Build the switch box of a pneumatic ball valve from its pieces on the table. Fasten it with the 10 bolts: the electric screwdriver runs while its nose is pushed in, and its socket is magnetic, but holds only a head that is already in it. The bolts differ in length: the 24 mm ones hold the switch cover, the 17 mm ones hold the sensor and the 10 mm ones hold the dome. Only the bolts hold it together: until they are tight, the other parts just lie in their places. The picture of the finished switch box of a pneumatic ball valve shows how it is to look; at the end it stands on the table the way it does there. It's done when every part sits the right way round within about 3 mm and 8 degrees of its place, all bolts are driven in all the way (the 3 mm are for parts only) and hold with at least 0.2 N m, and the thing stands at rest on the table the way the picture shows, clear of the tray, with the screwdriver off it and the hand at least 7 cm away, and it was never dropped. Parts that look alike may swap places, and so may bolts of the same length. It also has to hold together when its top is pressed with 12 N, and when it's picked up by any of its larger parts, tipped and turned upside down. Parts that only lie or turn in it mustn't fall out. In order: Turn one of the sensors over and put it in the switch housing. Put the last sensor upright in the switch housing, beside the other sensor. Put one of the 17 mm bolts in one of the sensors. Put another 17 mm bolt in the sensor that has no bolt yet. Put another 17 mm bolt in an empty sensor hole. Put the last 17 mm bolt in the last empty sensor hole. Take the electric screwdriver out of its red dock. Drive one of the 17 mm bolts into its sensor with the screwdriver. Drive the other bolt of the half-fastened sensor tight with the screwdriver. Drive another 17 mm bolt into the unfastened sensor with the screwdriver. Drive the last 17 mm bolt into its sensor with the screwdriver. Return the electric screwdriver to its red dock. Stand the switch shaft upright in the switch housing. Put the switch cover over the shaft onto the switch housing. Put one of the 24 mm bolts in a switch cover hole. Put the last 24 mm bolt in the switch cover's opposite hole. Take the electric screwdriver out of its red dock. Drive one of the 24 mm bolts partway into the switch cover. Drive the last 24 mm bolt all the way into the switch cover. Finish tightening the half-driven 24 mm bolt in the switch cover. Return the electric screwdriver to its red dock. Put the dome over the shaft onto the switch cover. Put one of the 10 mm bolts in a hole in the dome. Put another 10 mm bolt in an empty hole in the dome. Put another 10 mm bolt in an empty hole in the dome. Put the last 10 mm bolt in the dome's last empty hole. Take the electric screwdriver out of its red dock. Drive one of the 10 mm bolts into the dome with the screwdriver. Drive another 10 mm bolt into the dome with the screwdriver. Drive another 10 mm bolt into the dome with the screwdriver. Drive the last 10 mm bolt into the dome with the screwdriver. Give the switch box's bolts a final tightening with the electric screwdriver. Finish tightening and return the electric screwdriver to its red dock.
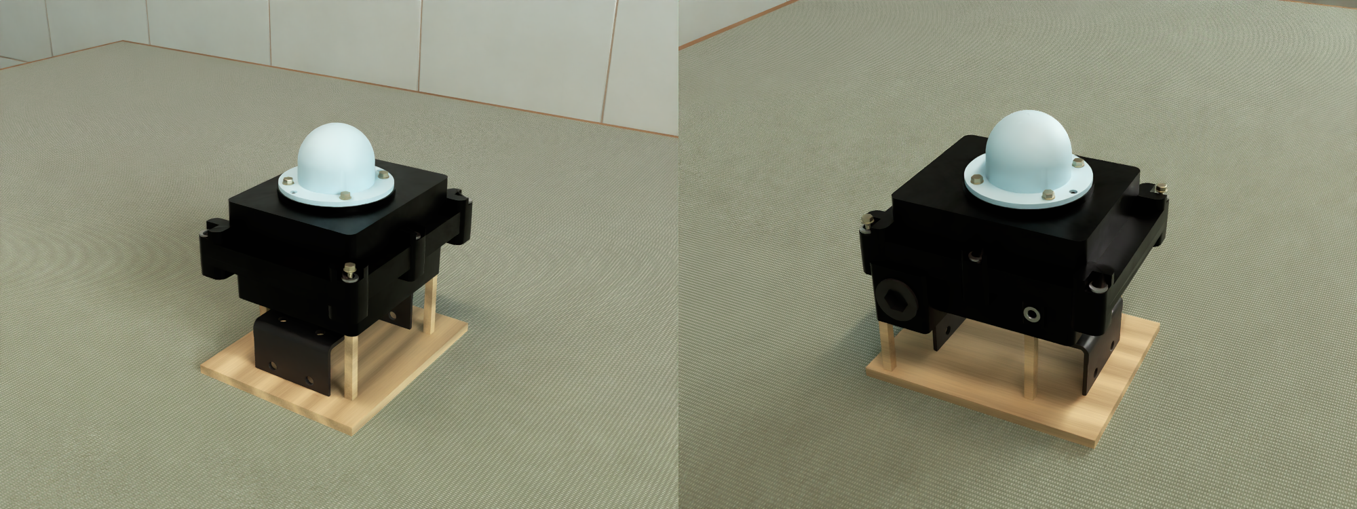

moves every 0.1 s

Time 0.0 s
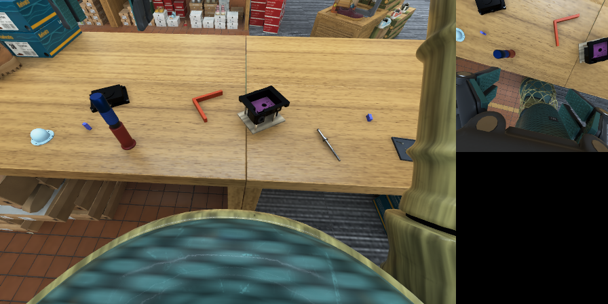C553 R447533349500600500600500495112e566492340

hold
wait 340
R500498500
R500494500e500494500
R500488500e500487500
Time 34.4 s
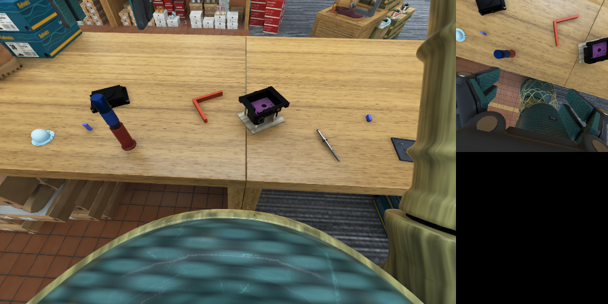C553 R447532349500600500600500495112e566492340

R499481499e500481500
R500476499e500476500
R500472500e500472501
R500469500e500468501
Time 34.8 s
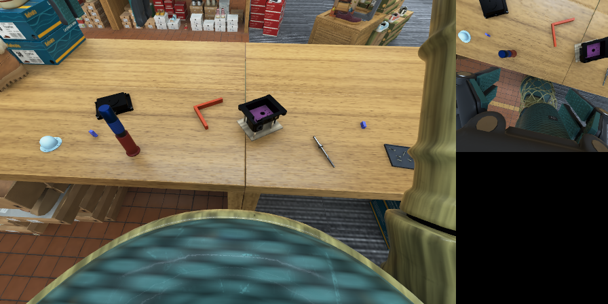C553 R447531349500600500600500495112e566492340

R499467500e500464502
R499466500e501461504
R500466500e501460507
R500468500e502461510
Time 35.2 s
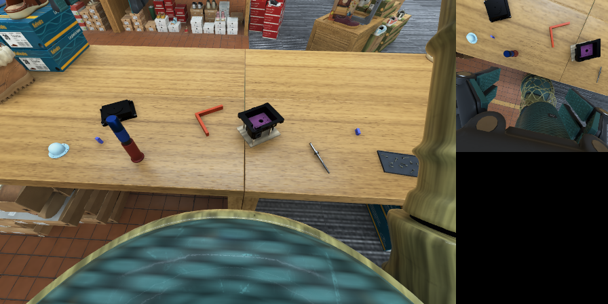C553 R447526349500600500600500495112e566489338

R500471500e502462512
R500476500e503464513
R500481500e503468514
R500487500e503475514
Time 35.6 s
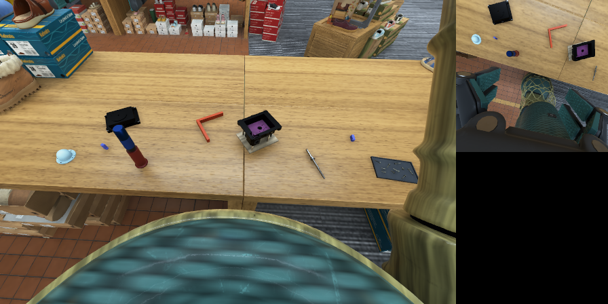C553 R447526349500600500600500495112e566489337

R500494500e502483513
Re502490511
hold
hold
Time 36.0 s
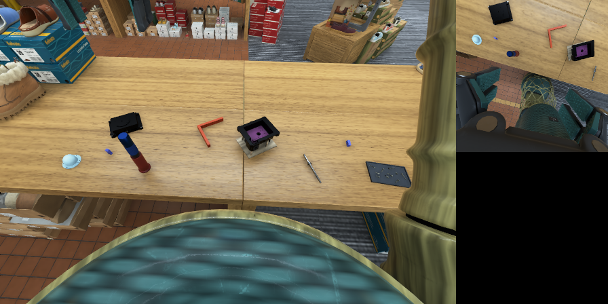C553 R447533349500600500600500495112e566491341

hold
hold
hold
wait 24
B500500497
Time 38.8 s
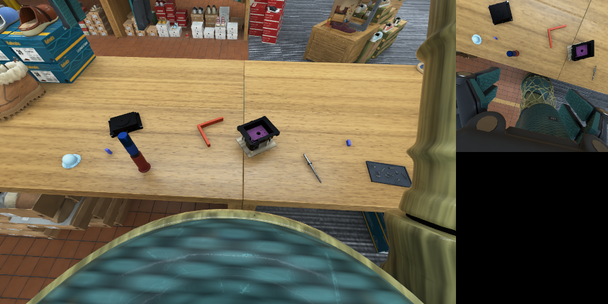C553 R447532349500600500600500495112e566491340

R505500502500501500500 B500500485
R515499505500503500500 B500500468
R526499508500506500500 B500500453
R530499510500507501500 B500500441
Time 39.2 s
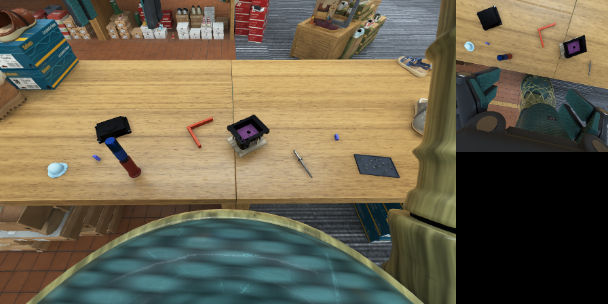C553 R453532351500600500599500490112e572492340

R526499508500506500500 B500500435
R519499505500504500500 B500500434
R509499502 B500500438
R498500499 B500500448
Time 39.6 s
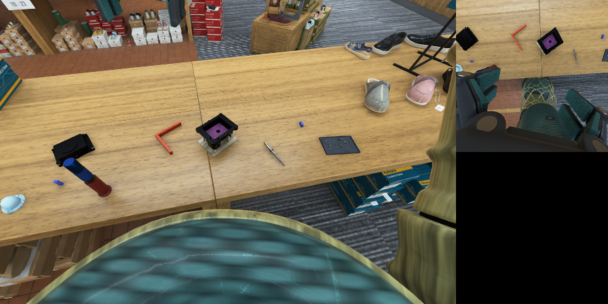C553 R461532354499600500599501484112e579493339

R486501496500497499500 B500500463
R476500494500495499500 B500500480
R470500491500494499500
R471500490500494500500
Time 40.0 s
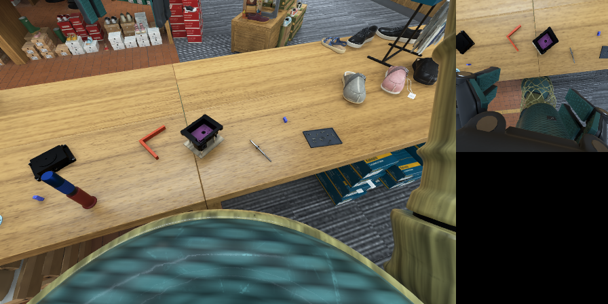C553 R453532351500600500599500490112e572492340

R479500492500495500500
R490500496
R496500498
hold
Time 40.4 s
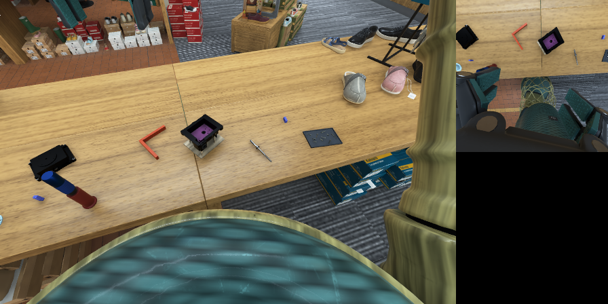C553 R447532349500600500600500494112e566492341

hold
R500500500
hold
hold
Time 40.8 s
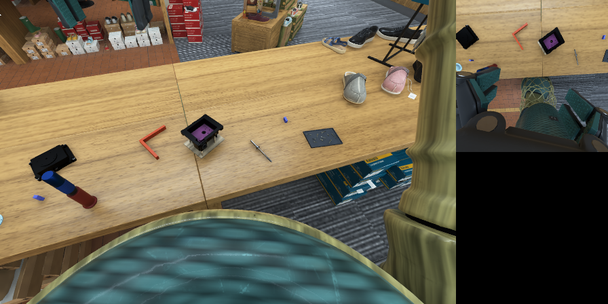C553 R447532349500600500600500494112e566492341

hold
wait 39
R499500500
R497500500500500501500
R495500500501501502500
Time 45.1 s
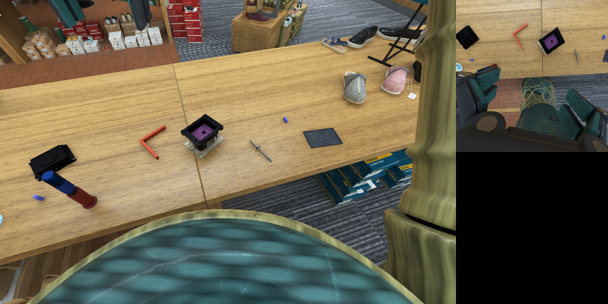C553 R447532349500600500600500494112e566492341

R492500501501501503500e500496497
R489500501501502505500
R485499501501502507500e500495496
R483500502501502508500e500494495
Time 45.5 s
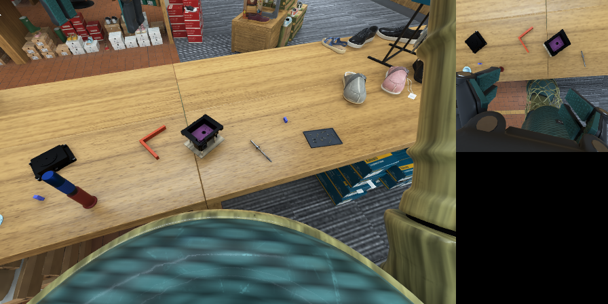C553 R442532349493600501599507492112e565490339

R480499503502503509500e499493494
R477497503502503511500e499493494
R475495504503503512500e500492493
R474494505503504513500e500491493
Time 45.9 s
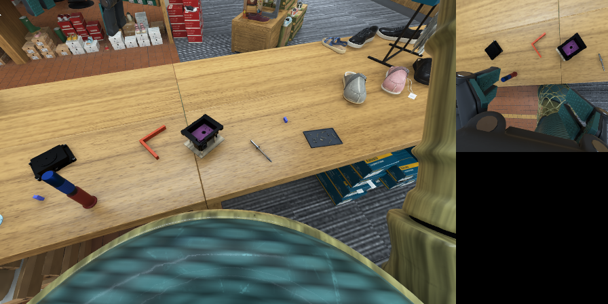C553 R432531351478598505597522488112e564487337

R472493505503504515500e500491492
R470490505503504516500e500490491
R469488506503504517500e499490490
R468485507503503518500e499489490
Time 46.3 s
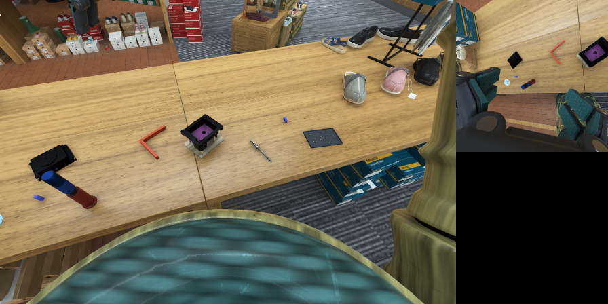C553 R420528353458590510589543483112e563482333

R468482507503503519500e499489489
R468479507504503519500e499488489
R469476506504503520500e499488488
R471474506503503521500e499488487
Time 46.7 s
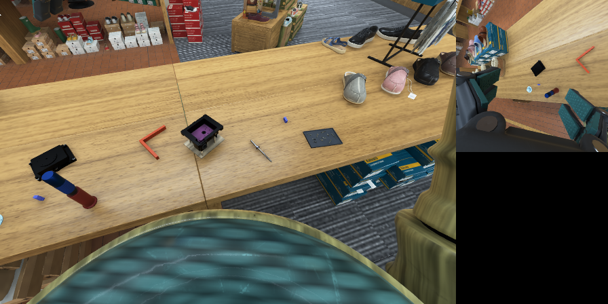C553 R406519356436575517573566482112e562478328

R473471506503502521500e499488487
R475468506504501521500e499488487
R477465504504501522500e498488486
R479463503504500522500e498488486
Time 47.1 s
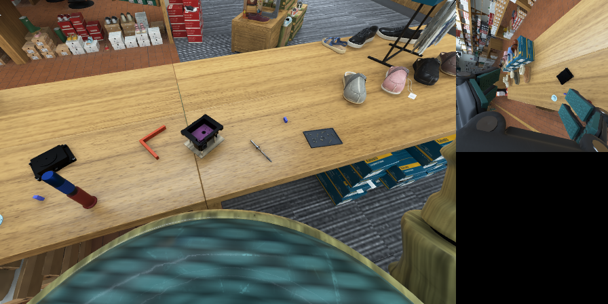C553 R395506359417552521549586484112e561473323

R483461502504499521500
R486461501503499521500
R489461500503499521500
R493460498503498521500
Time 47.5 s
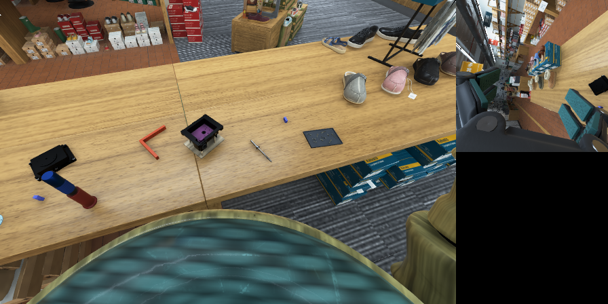C553 R388489359405524522522597489112e560469318

R496460496503497520500
R499461496503497520500e498489485
R501463495503497519500e498490486
R504465494502496518500e498492487
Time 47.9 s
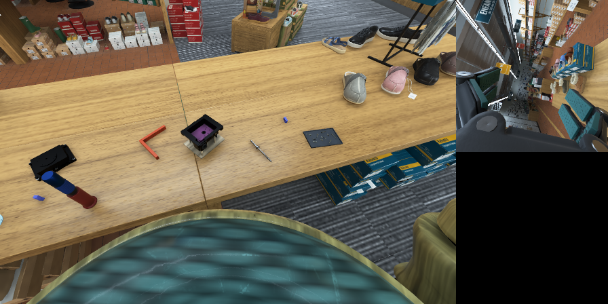C553 R387473357402495518494600493112e559465312

R506467493502496517500
R507469493502496516500e498494491
R508471493502495514500e498494492
R509474493502495513500e499495492
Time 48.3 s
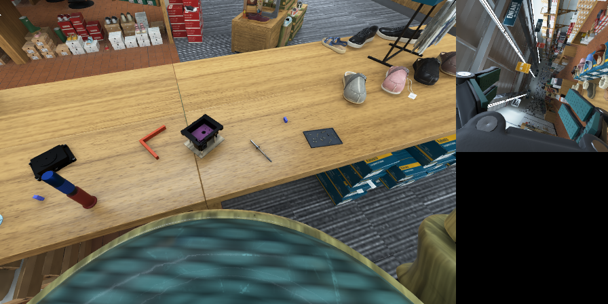C553 R390460354404473511472596495112e558462308

R509477492502496512500e499496493
R509480493502496511500e499496495
R508483494502496509500e499497496
R507486495501497507500e499498496
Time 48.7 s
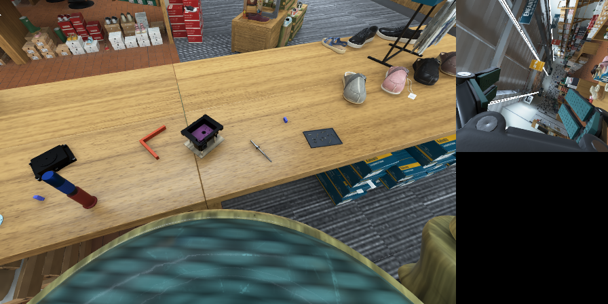C553 R394451352409458505458591495112e558460306

R506489495501498506500e499498497
R505491495501498505500e499498498
R504494497501498504500
R502497499
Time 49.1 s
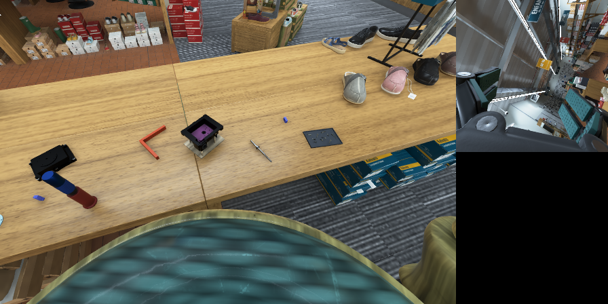C553 R397447350413452501452587495112e558460305

hold
R500499499
hold
hold
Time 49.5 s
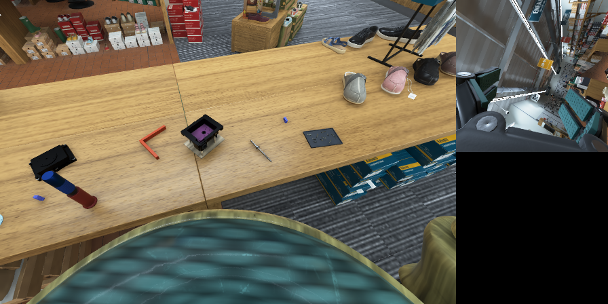C553 R397447350413451501451587495112e558460305

hold
hold
R502500502501500500500
R505501505503501500500
R508502509505502500500
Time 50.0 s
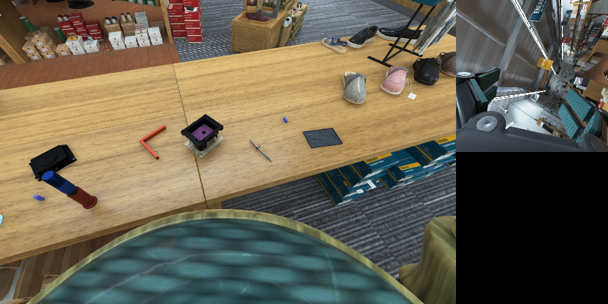C553 R398447351413451501451587497112e559460305

R511503513507503500500
R515504517509503499500
R518505520511504498500
R522508524513505498500e514507509
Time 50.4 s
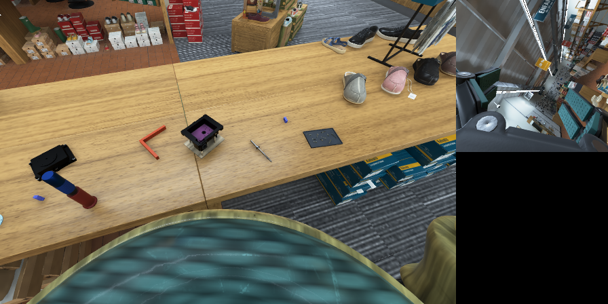C553 R405449359412453498453587514112e562461306

R525511527515505498500
R528514531516505498500e518510512
R531518533517506497500
R534522535518506495500e522512512
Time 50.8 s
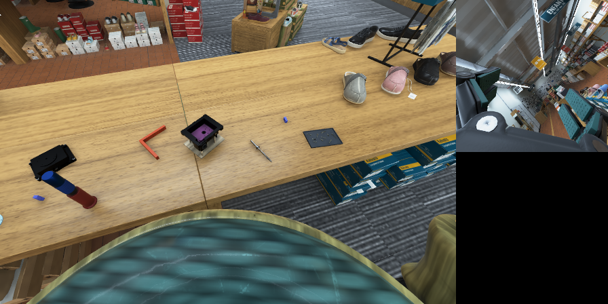C553 R418456372410457495458582539112e570465311

R537527536519506494500
R540532539520506493500e524514512
R542537540521506492500
R546543540521506491500e526516512
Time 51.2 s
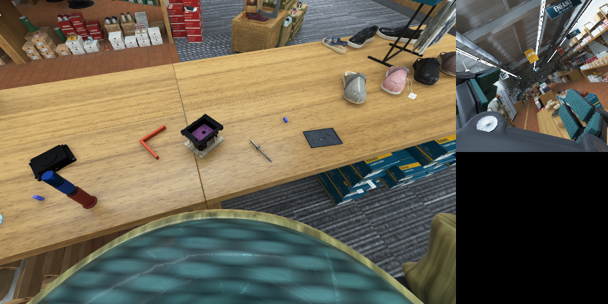C553 R436470389405469492472570566112e580470316

R549549540521506490500
R552554541521505489500e527519511
R554559539521504487500
R556564537520503486500e527519510
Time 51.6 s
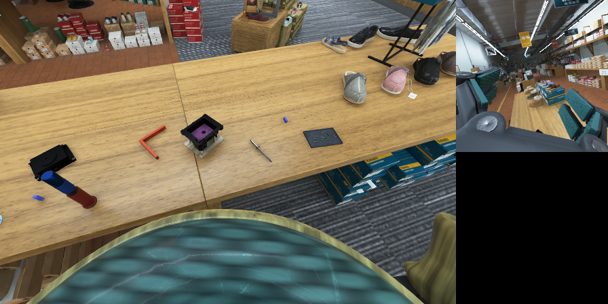C553 R459495406401488492487549586112e592478321

R559567534519502485500
R563572533518501484500e527521508
R564574529516500484500
R565575526515500483500e524520505
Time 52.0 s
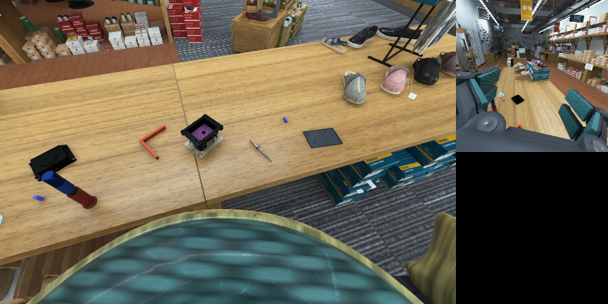C553 R486527420401512494497526596112e604488325

R566576521514499482500
R567574516512498482500e522519503
R566573512510497483500
R566570509509496483500e519518502
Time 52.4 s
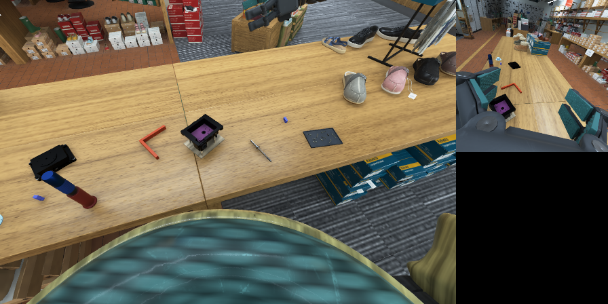C553 R516559426407537495498509600112e615497326

R564567505507495484500
R560562500506495485500e516515500
R558558498505495485500
R553551496504495486500e513512499
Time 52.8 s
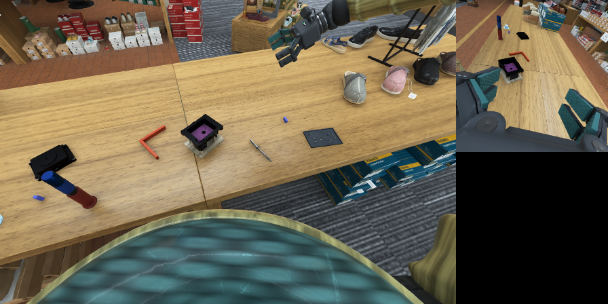C553 R542586427417556492491501600112e623505326

R548545495503495488500
R542539493502496490500
R536532493501496491500e508507499
R529526494501497492500
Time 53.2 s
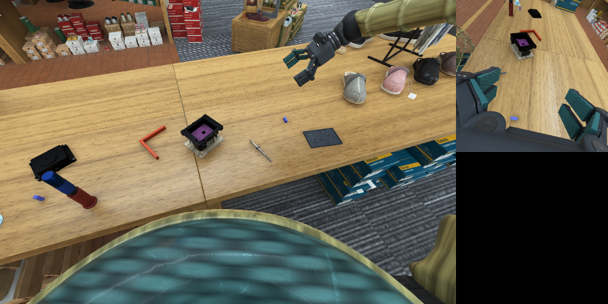C553 R559601424425566489486500599112e629510325

R522520495501497494500
R515514496500498496500
R508506498
R502502499500500498500
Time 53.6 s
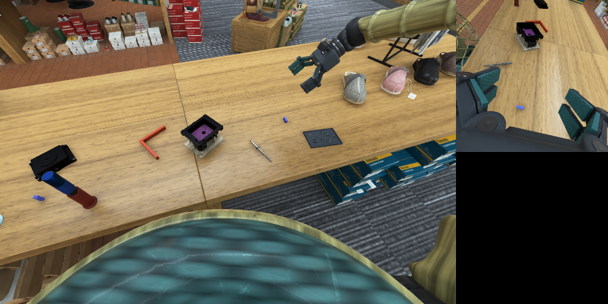C553 R567608423430570488483500599112e630512325

R499500500500500499500
hold
hold
R500500500500500500460
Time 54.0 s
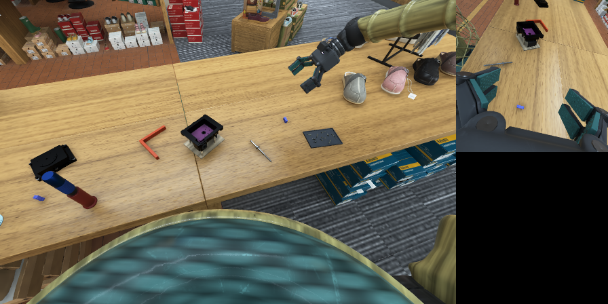C553 R567608423430571488483500599112e630511326

R500507499500500500460
R499518499500500500460
R499532500500500500460
R499543501500500500466
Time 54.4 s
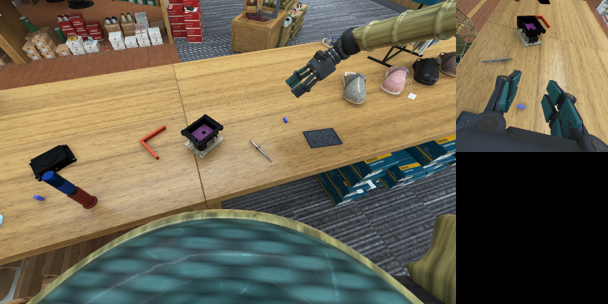C553 R567618423430571487483500598037e630515328

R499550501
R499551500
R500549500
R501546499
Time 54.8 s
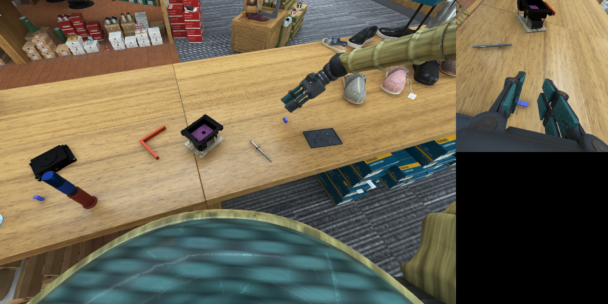C553 R566638423430570487482501598035e630528334

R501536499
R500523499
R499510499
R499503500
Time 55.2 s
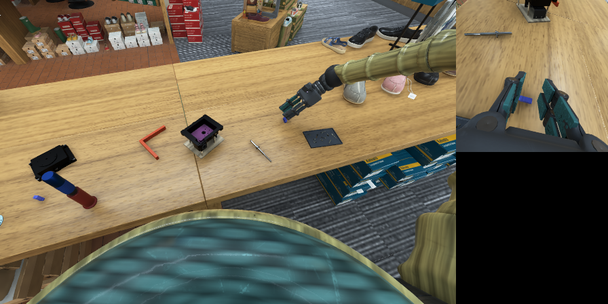C553 R567649423430570487483500598035e630535337

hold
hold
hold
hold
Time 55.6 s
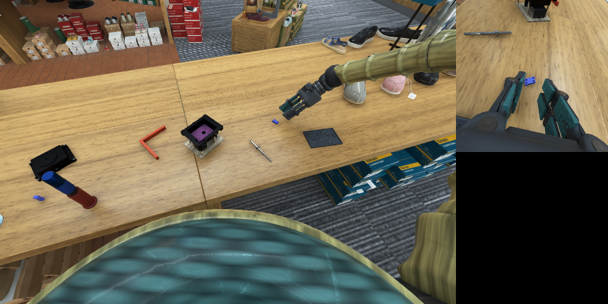C553 R567649423430571488483500599035e630535337

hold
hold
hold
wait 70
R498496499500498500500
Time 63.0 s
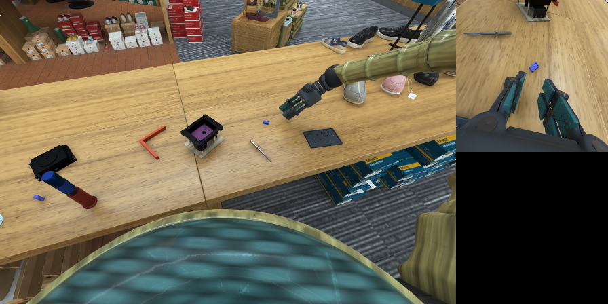C553 R567649423430571487483500598035e630535337

R494488498500493500500
R488484497500486500500
R479487496500477500500
R473493496500470500500
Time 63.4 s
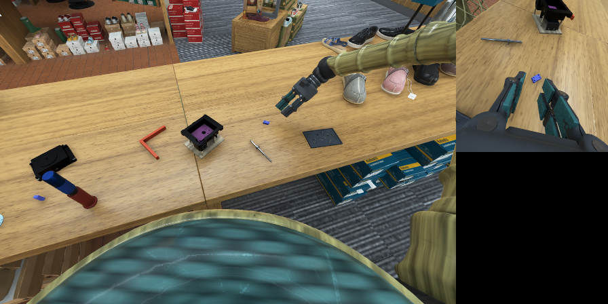C553 R560644421436571470458500591035e625534341

R470495495500466500500
R471495494500466499500
R471494494500466499500
R473498495500468500500
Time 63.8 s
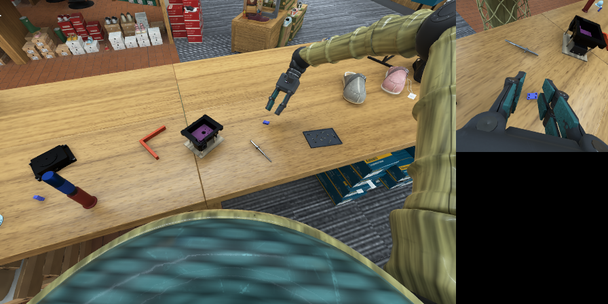C553 R549641419458571444420500560035e607537353

R478510496499475500500
R486519497499483500500
R495521499500492500500
R499516499
